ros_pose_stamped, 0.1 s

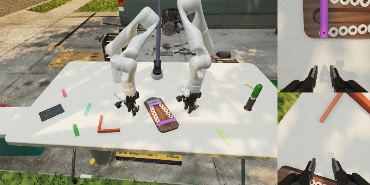R 524 -154 99, -2 3 -100, -72 -69 -1, 40. L 468 185 80, 2 -4 -100, -91 -41 0, 30. Camera 1208 -29 790, -78 -9 -62, -9 100 -3
right_pose: {position: {x: 0.5241, y: -0.1539, z: 0.0992}, orientation: {x: -0.920, y: 0.391, z: 0.012, w: 0.009}}
right_gripper: {position: 0.0397}
left_pose: {position: {x: 0.4676, y: 0.1852, z: 0.0802}, orientation: {x: 0.840, y: -0.543, z: 0.018, w: 0.013}}
left_gripper: {position: 0.0303}

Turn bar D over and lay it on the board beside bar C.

right_pose: {position: {x: 0.5105, y: -0.2031, z: 0.1002}, orientation: {x: -0.944, y: 0.330, z: 0.013, w: 0.003}}
left_pose: {position: {x: 0.4676, y: 0.1851, z: 0.0805}, orientation: {x: 0.840, y: -0.543, z: 0.017, w: 0.012}}
